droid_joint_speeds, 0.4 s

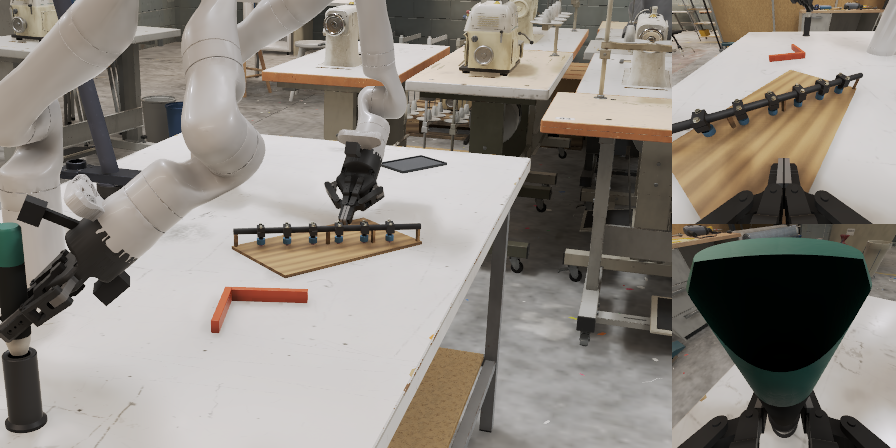R joints -9 51 33 93 22 67 52, 308 -693 897, -67 -39 -63, -50 86 -1, 30. L joints 1 57 14 119 97 -67 -3, 436 137 789, 1 -82 -57, -100 -1 -1, 0. Camera 946 -1486 1326, -30 90 -31, 95 32 1

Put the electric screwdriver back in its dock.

[-0.01, 0.05, -0.01, 0.00, -0.01, -0.03, -0.02, 1.00, 0.00, 0.00, 0.00, 0.00, 0.00, 0.00, 0.00, 1.00]
